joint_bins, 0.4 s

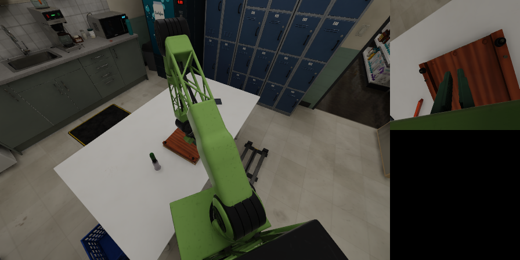R joints -4 56 137 -103 19 -100, 572 -43 88, -11 -34 -94, -51 83 -23, 13. Torso joints 807. Base. Head -19 50. Camera 12 169 964, 61 -21 -77, -33 -94 0

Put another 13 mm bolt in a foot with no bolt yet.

145 127 106 136 145 156 52 128 128 128 128 128 128
